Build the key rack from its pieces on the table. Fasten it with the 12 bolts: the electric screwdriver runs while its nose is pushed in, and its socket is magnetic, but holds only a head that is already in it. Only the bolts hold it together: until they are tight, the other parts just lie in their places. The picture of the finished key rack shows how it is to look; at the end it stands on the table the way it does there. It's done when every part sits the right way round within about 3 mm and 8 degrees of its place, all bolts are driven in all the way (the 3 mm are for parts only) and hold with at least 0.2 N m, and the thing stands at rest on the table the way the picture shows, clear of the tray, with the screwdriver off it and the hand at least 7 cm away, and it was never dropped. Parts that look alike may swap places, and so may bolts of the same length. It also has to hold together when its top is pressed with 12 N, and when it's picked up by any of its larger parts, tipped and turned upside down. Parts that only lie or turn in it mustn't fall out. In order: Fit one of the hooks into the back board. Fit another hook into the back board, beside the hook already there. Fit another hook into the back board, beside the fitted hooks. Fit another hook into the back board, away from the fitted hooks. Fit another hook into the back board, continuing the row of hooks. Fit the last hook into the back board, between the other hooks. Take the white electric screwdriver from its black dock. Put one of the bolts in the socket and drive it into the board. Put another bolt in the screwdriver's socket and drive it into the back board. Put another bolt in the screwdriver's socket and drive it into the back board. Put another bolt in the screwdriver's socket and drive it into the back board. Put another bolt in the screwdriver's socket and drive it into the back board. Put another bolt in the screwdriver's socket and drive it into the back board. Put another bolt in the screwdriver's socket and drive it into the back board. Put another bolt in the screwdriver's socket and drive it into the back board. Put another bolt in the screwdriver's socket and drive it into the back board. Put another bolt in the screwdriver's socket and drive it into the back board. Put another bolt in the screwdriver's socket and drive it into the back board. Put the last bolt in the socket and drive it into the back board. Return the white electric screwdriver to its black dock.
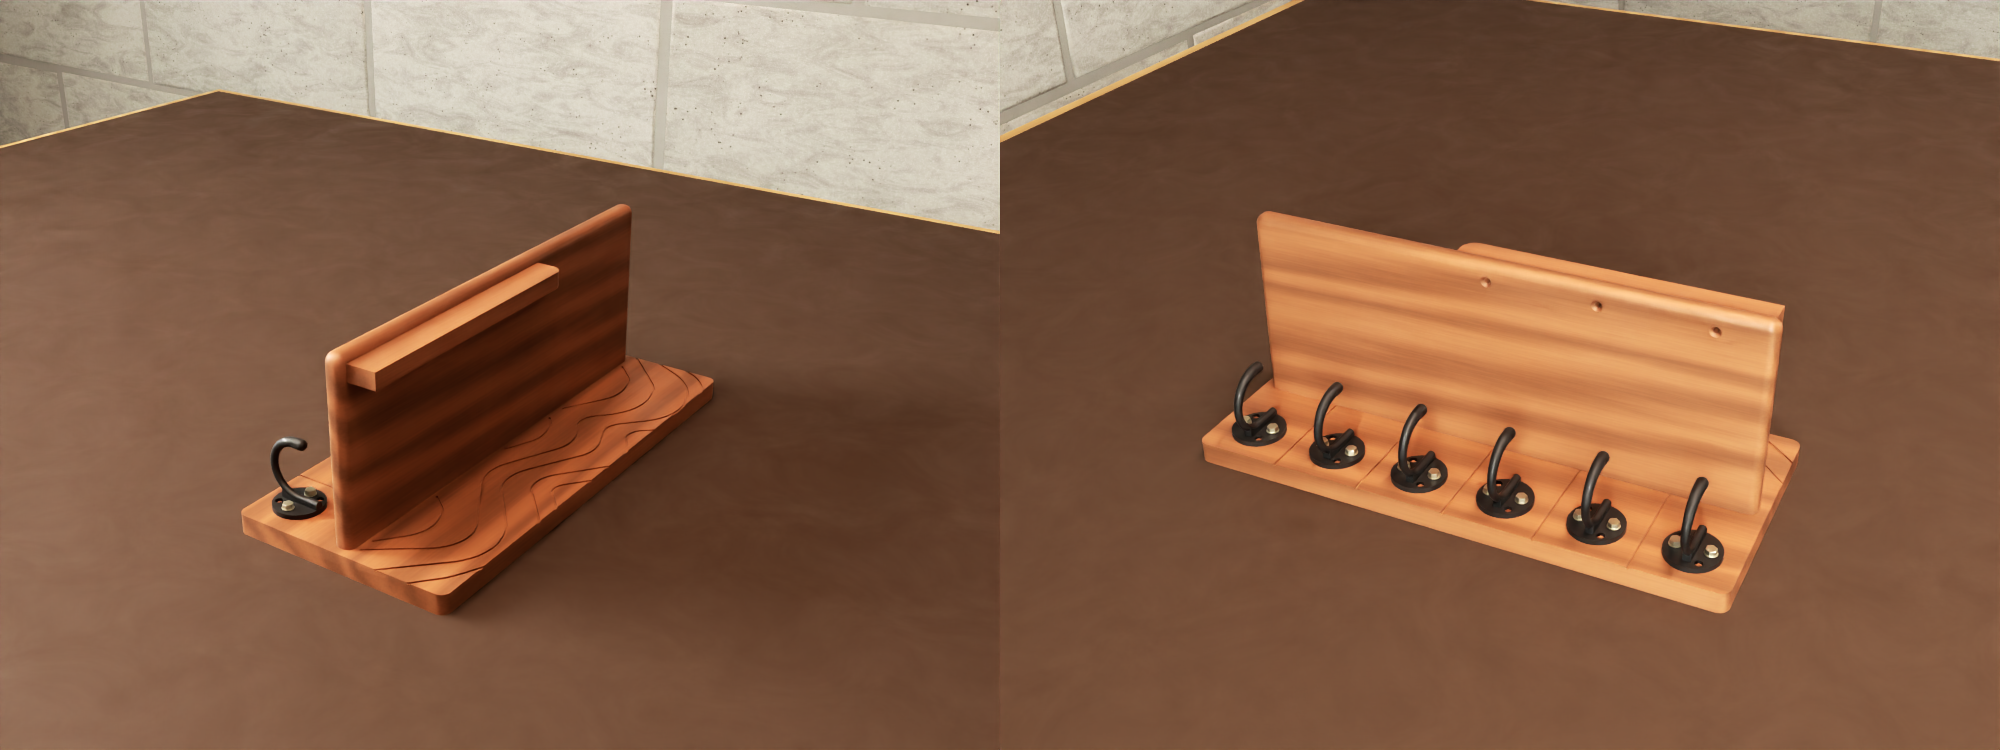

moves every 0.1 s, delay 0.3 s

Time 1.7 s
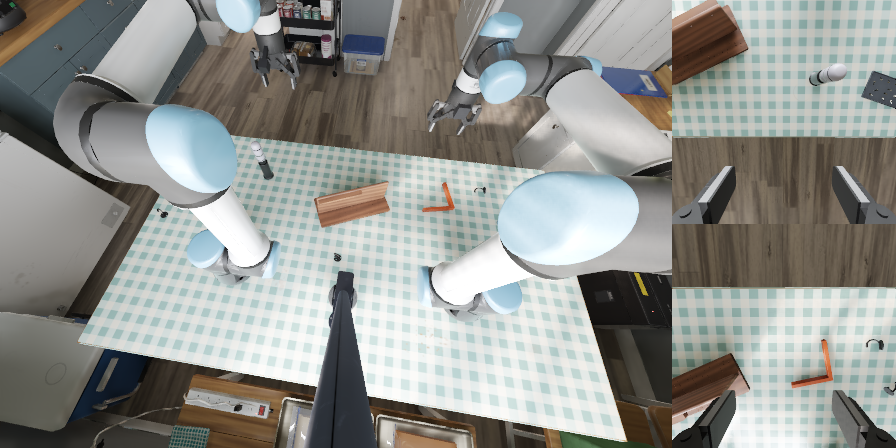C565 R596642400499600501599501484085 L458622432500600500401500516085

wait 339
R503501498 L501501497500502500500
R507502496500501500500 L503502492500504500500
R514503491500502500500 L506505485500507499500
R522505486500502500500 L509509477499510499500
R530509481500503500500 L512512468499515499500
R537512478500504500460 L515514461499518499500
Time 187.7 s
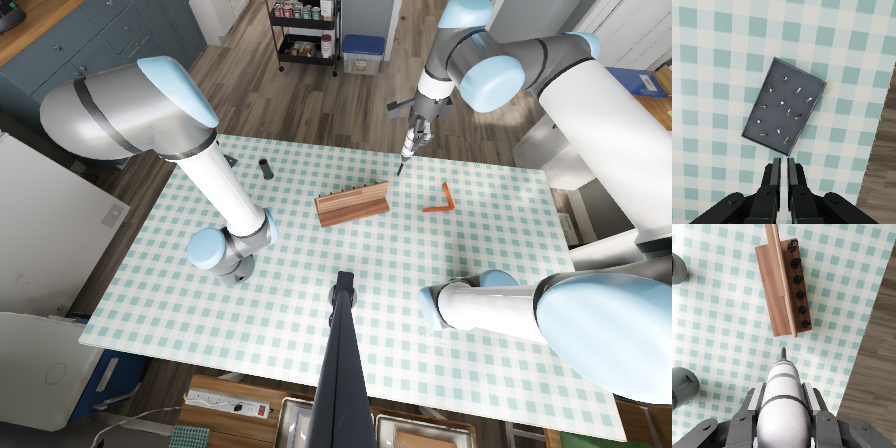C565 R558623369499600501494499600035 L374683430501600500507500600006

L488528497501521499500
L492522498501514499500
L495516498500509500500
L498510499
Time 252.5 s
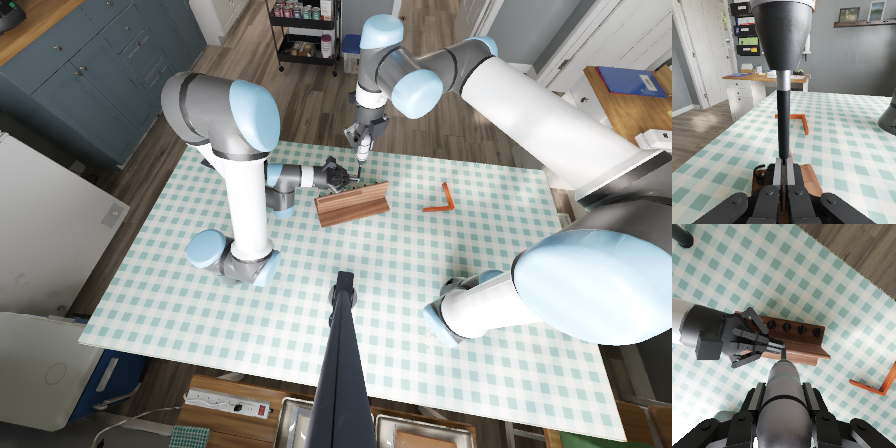C565 R524632373499600501591500541035 L521671373596525510510501400002

R498499501500507499500
R497499500501507499500
R498499499501506500500
R500499498500504501500
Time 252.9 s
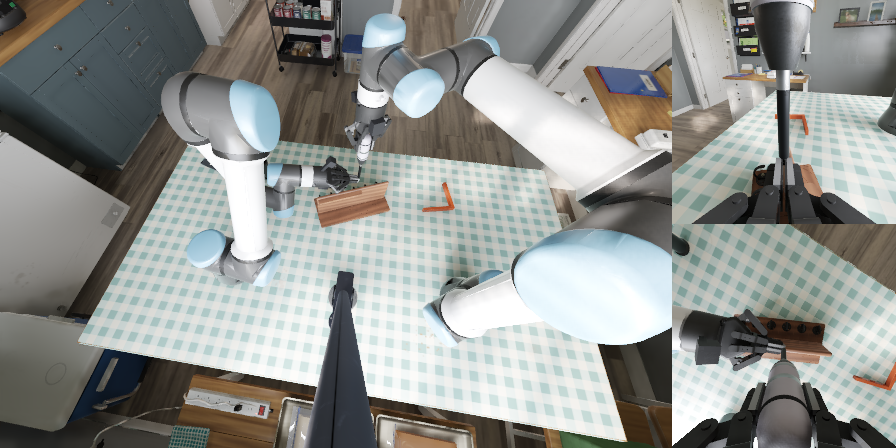C565 R525631373499600500594501534035 L521671373597524510510501400002

R501500499500503501500
R501500500
R501500501499497500500
R501500501500490500500
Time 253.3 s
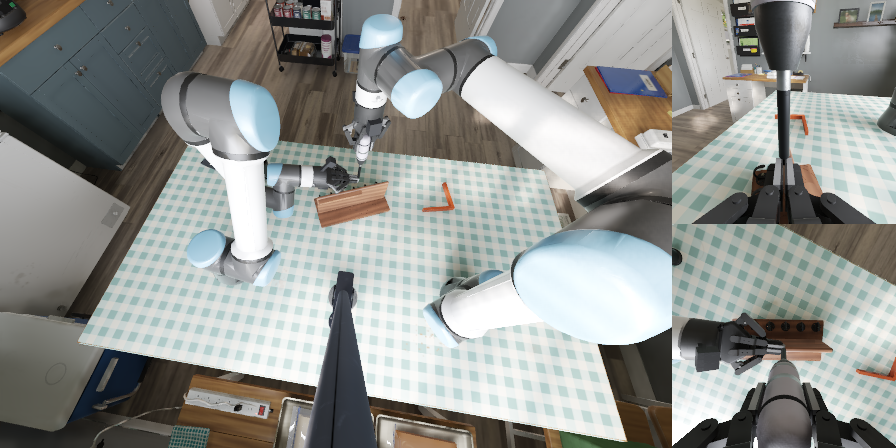C565 R524631373499600501596500526035 L521671373597524510510501400002

R501500500500485500500
R500500500500484500500
R500500500500483500500
R500500500500482500500
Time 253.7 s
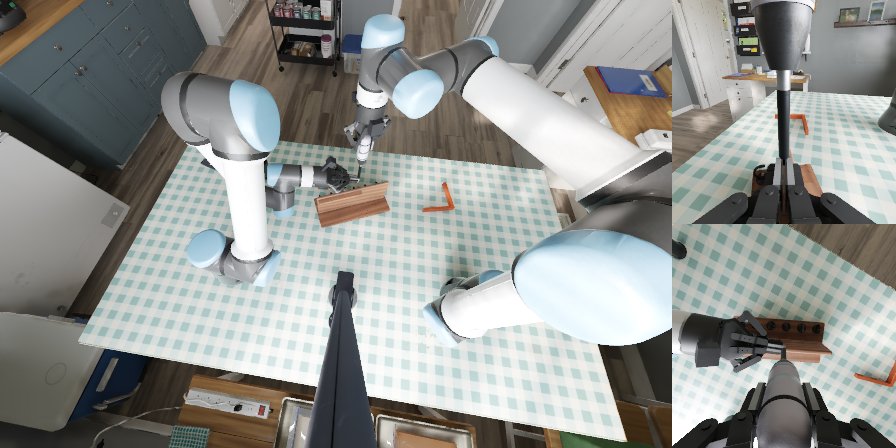C565 R525632373499600501594501535035 L521671373596524510510501400002

R501500500500483500500
R501500500500483500500
R500500500500486499500
R500500500500492499500
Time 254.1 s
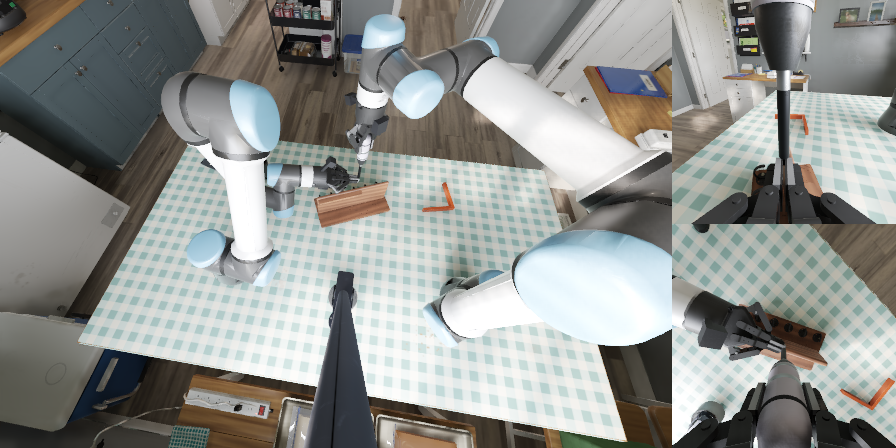C565 R525632373499600501581501558035 L521671373596524510510501400002

hold
hold
hold
hold
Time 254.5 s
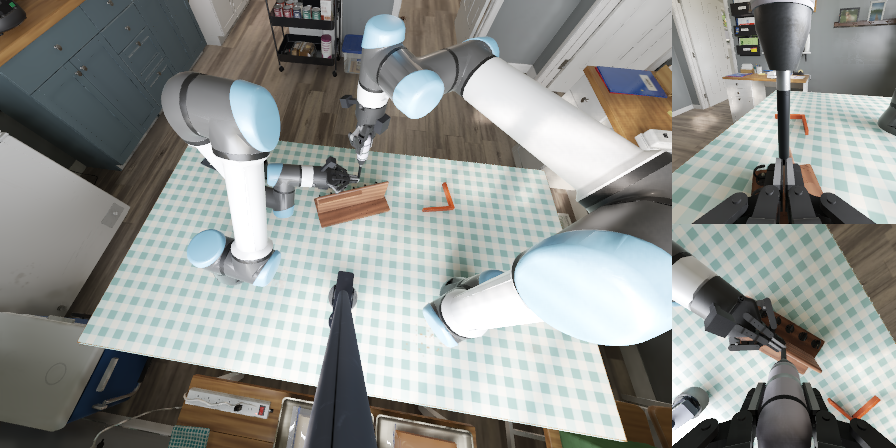C565 R525632373499600501571501571035 L521671373596524510510501400002

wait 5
L500500500500500500514
L500500500500500500504
hold
hold
L499500500
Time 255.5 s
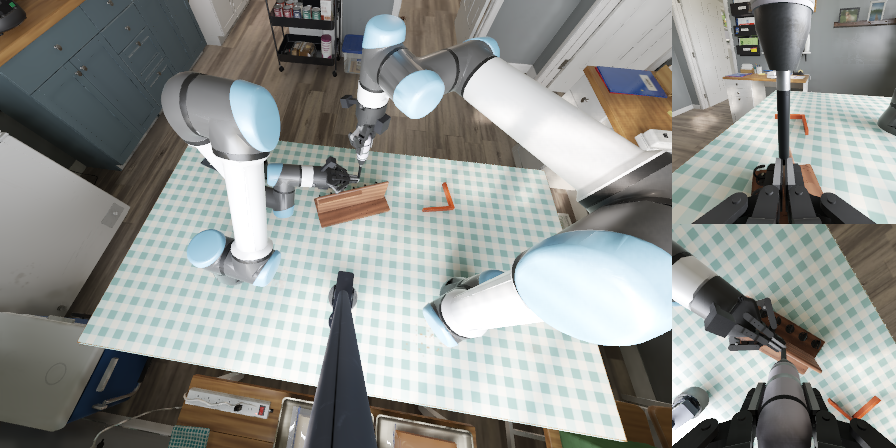C565 R525632373499600501571501571035 L521671373596525510510501400013

R500498501 L497500500
R502499502500501500500 L493499500
R507503504500504500500 L488496501500501502500
R512510507500506500500 L481492504501501504500
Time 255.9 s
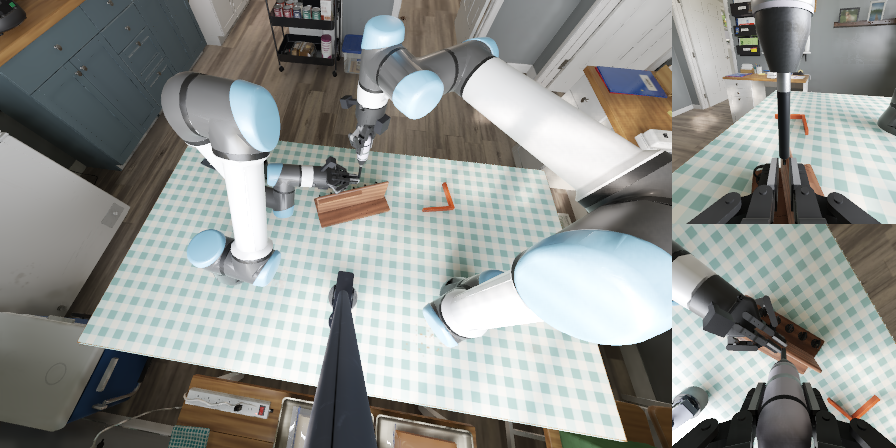C565 R525632373499600500571500571035 L521671373596524510510501400010

R517518511500508500500 L473488508502501507500
R520524513500510500500 L468488510502501509500
R521527514501511500500 L466489511503501510500
R520528514501511500500 L466490512503501511500
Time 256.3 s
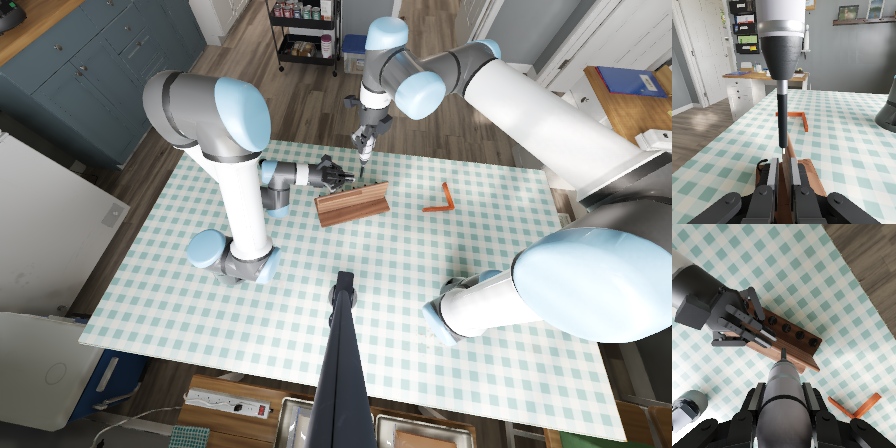C565 R528634375499600500574500567035 L515670374596527509509502400010

R519530513500510499500 L463492513503501513500
R518533512500510499500 L458494516503501515500
R515533510501508500500 L454497519503501516503
R511529507501506500500 L452499520503502516503
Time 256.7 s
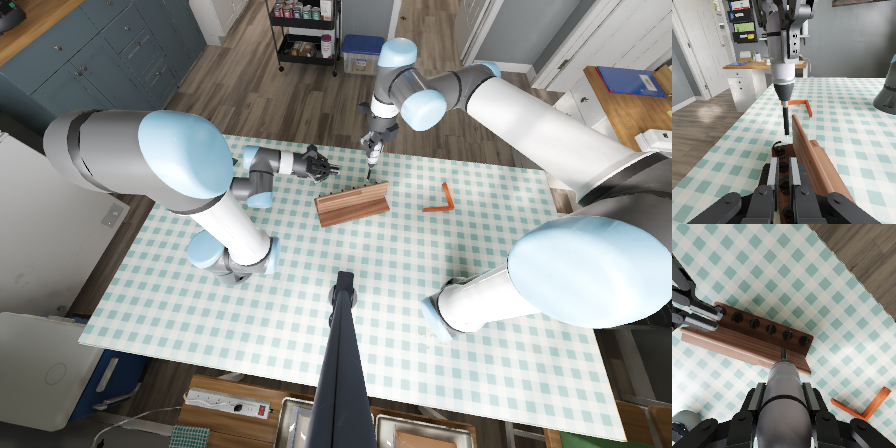C565 R536646381499600501584501554035 L501665380593537509507507400010

R507524505500504500500 L451501520503503516494
R504518503500502500500 L450503520503503516500
R502512501 L451505520503503516500
R501507500 L451507522503504516500
